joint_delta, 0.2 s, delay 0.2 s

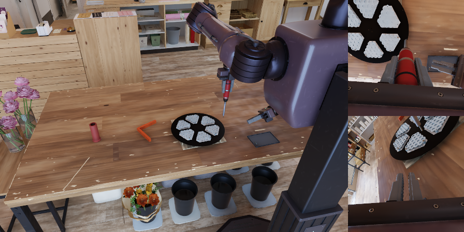R joints 47 40 -98 73 -12 39 -112, 434 -44 863, 1 91 -41, 82 -24 -52, 9. L joints 103 15 -123 85 -62 16 -20, 519 76 1026, -1 0 -100, 0 -100 0, 29. Torso joints 875. Base. Camera -520 563 1644, 80 -16 -58, -20 -98 -1

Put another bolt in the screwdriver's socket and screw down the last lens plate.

R504526546597371305763501 L459494461394532517419471
